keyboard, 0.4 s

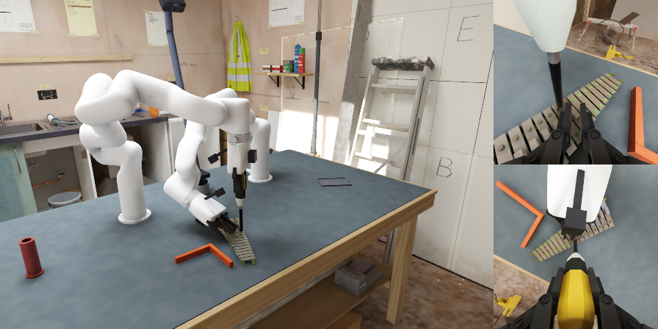R -31 411 1044, -1 100 0, 27 0 96, 33. L -76 566 1037, 79 43 -43, -44 -9 -89, 12. Camera 613, -1 31 95, 100 2 0

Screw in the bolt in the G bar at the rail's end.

R> d1 r1 s10 x10 L> d2 r7 s9
